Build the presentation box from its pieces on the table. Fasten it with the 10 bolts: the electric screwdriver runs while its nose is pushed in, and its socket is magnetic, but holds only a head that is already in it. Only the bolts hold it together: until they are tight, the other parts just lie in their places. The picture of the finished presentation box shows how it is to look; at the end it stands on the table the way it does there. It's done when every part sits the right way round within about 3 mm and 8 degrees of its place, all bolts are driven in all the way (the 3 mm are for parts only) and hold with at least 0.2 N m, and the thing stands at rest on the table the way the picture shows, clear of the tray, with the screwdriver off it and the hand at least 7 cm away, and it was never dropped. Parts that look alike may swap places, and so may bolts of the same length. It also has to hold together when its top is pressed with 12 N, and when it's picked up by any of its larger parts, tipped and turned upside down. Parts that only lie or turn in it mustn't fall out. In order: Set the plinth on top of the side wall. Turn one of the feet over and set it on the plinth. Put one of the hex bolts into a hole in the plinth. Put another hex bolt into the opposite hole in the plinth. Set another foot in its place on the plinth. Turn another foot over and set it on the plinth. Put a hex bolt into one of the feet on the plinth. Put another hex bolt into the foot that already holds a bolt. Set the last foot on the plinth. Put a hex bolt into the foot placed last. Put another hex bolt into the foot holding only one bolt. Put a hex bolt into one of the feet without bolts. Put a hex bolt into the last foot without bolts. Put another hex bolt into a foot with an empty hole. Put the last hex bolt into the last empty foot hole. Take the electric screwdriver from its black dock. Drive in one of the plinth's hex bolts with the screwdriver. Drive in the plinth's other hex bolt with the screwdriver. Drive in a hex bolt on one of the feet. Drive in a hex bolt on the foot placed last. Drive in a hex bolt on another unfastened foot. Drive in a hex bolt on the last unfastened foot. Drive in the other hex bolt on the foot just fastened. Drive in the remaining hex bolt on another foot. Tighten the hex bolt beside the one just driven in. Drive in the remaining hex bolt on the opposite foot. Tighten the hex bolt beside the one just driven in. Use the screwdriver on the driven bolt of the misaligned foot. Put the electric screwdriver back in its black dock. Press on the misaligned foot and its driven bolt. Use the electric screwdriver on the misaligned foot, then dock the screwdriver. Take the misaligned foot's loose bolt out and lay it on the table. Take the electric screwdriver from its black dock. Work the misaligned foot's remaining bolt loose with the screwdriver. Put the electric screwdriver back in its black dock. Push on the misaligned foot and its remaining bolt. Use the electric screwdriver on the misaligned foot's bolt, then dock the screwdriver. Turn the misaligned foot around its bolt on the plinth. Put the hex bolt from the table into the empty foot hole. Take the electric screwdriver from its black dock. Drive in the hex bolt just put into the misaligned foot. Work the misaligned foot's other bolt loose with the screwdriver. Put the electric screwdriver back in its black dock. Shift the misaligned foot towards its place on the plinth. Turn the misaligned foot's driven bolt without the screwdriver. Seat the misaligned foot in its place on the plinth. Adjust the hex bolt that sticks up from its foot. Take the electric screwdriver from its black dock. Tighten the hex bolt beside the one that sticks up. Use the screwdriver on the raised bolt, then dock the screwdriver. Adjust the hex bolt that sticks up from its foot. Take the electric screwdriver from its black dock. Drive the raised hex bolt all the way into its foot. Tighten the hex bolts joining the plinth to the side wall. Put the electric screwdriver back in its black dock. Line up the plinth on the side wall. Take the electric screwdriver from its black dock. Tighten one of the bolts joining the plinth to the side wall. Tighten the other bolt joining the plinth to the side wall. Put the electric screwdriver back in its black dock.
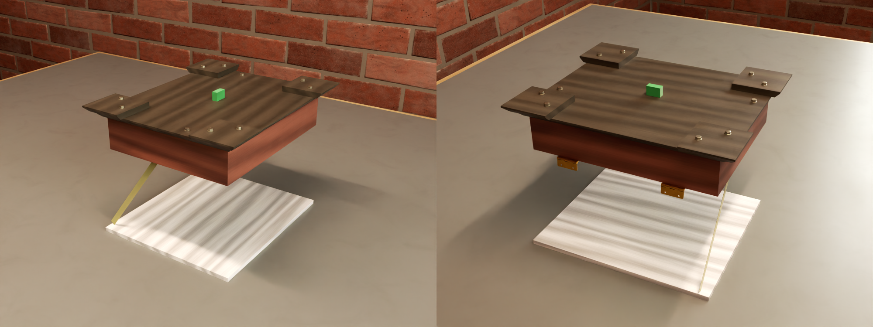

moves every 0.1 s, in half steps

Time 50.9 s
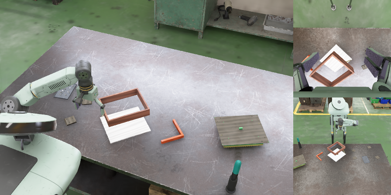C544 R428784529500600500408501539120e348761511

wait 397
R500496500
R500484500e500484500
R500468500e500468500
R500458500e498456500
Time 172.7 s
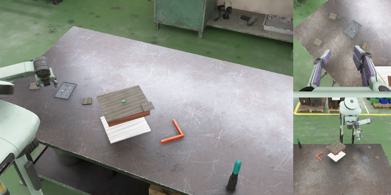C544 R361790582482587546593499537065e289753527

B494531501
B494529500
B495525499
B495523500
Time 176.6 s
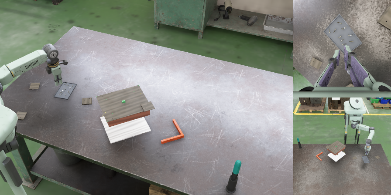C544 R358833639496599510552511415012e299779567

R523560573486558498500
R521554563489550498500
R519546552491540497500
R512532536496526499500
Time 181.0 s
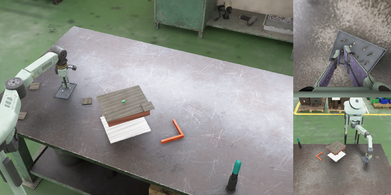C544 R364853655500600500513500401007e322790574

R500504500500500500493
R500498500
hold
hold
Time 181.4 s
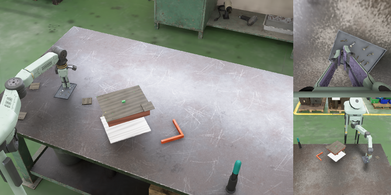C544 R364853655500600500513500401006e322790574

R500504500
hold
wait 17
R500498502
R501494504
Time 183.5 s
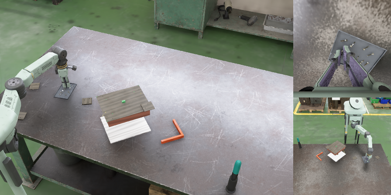C544 R364853655500600500513500401006e322790574

R502488514
R504486526
R507490541
R505496540
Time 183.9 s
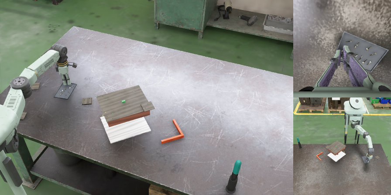C544 R364851660501600499513499401006e333789575

R504498524
hold
hold
hold
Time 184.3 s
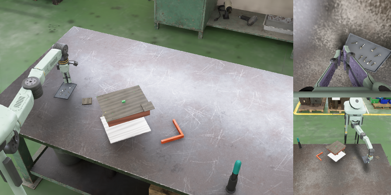C544 R365850663500600500513500401006e345789575

hold
hold
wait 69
R506500497
R513500492
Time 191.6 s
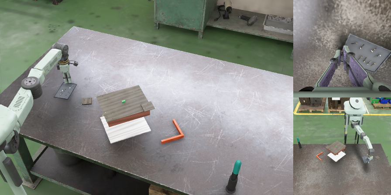C544 R365850662500600500513500401006e344789575

R523500480
R533500470
R541500465
R544500462
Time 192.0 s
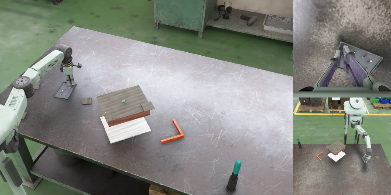C544 R372850656500600501513501401006e333789575

R544500460
R542500462
R537502467
R532506472
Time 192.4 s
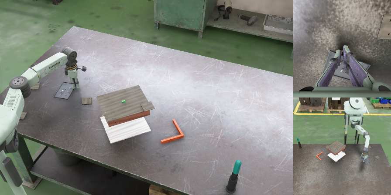C544 R381851649500600500513500401006e328789575

R519510482
R509514490
R504514497
R502510500
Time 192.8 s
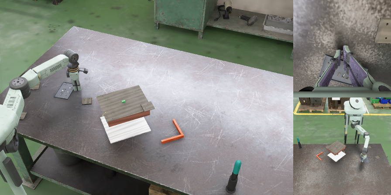C544 R383853647500600500513500401006e328790575

hold
hold
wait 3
R500500500500500500514
R500500500500500500505
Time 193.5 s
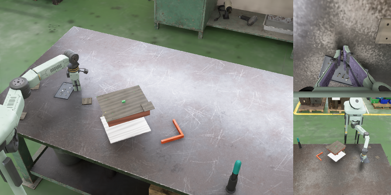C544 R383853647500600500513500401006e328790575

hold
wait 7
R500496500
R500492500
R502488502500494500500
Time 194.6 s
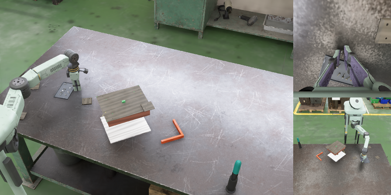C544 R383853647500600500513500401011e328790575

R506486501500488500500
R511490504500480500500
R515494506500474500500
R515498506500474500500
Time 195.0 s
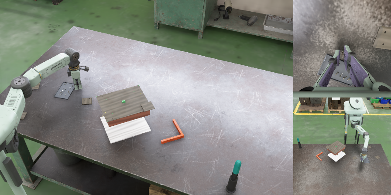C544 R385851648500600500526500403011e331789575

R511500504500480500500
hold
hold
R500500500
hold
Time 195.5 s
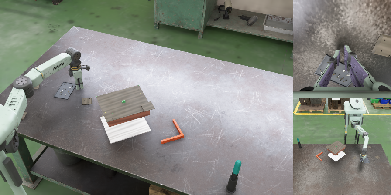C544 R386851648500600500534500406011e333789575

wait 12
R500502498
R500506498
R502510498
R502512500
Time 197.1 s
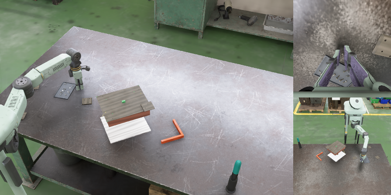C544 R386852648500600500534500406011e332789575

R502512500
R500510500
R502508500
hold
R500504500
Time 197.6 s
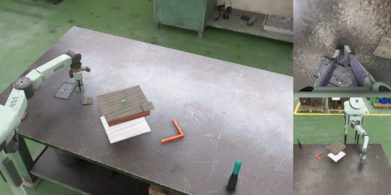C544 R386853648500600500534500406011e333790575

hold
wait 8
R500504500500500500494
R500504500500500500494
R500504500500500500495
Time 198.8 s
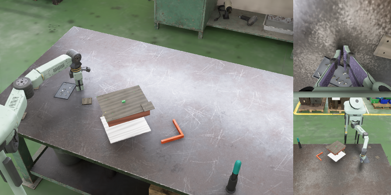C544 R386854648500600500534500406007e333790575

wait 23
R500502500
R500494500
R502482500
R505464493499500496500
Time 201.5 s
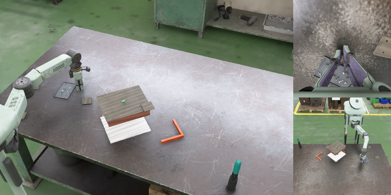C544 R386852648500600500534500406006e332789575

R509448482498500490500
R515434469497500484500
R523428457496502478500e444486493
R531424444497502472500
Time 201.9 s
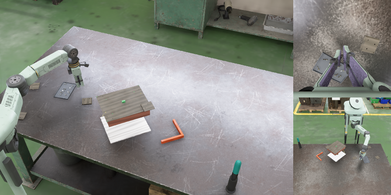C544 R390840642510599499533495406006e324785575

R536422437497502468500
R539424432496502466500
R541422432496502464500
R539422430494502465500
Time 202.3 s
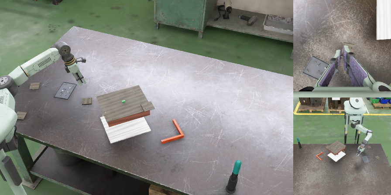C544 R397824629533594497530487406006e311785572

R537422433494502465500
R539424432496504464500
R539424432496504464500
R539424432496502464500
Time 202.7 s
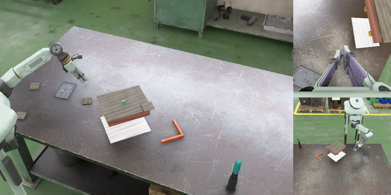C544 R405808615554584494524478406006e302788569

R539424430496502464500
R540436428496502464500
R542450426496502464500
R547468419498502464500
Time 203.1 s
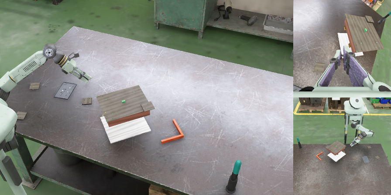C544 R413794600573568492517470406006e297794567

R549486417498502466500
R552500410498502464500
R553510406496502464500
R551514408498502464500
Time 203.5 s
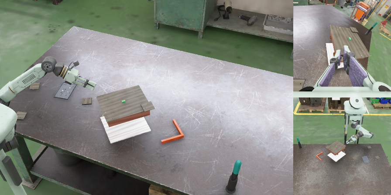C544 R423793581587548490508466406006e294808563

R553516406498502466500
R551514406498502466500
R548514411499502468500
R539520422499502472500
